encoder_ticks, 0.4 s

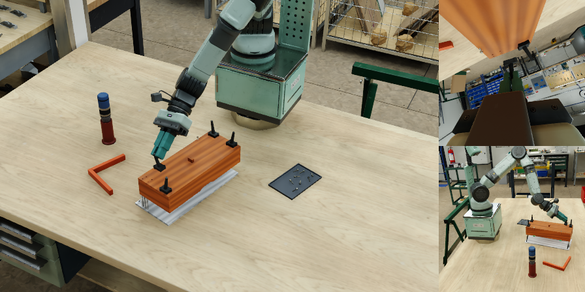R joints -30 49 -38 124 -19 -42 -126, 569 -46 198, 81 -2 -59, 18 96 20, 7. Camera 1664 733 1239, -70 -38 -61, -47 88 0
1710,2601,1612,3454,1830,1568,616,7

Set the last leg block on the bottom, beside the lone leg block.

1738,2705,1605,3435,1918,1402,559,0
